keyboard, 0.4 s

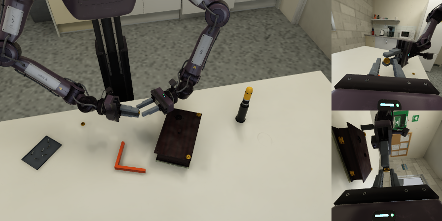R -126 899 739, 98 0 -22, 0 -100 0, 19. L -103 900 752, -85 0 -53, -53 0 85, 34. Base. Camera 1100, -1 77 64, 100 1 0

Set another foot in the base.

R> x19 L> a5 r1 s3
